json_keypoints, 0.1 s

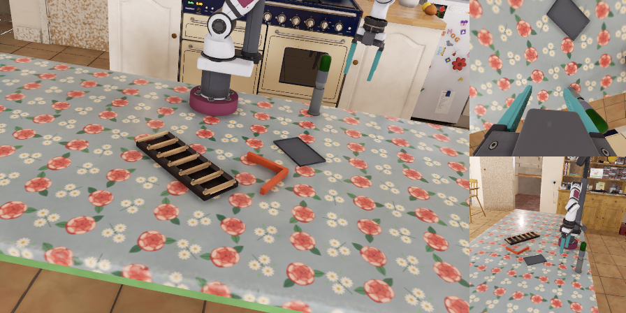R 38 456 211, 4 -6 -100, -35 -94 4, 65. Camera 1395 191 644, -86 -6 -51, -13 98 12
{"arm": {"points": [32.9, 462.7, 331.1, 52.9, 495.5, 209.7, 23.1, 415.6, 213.2]}}

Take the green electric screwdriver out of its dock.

{"arm": {"points": [0.3, 464.0, 331.9, 30.5, 487.2, 210.3, -21.5, 419.6, 214.5]}}
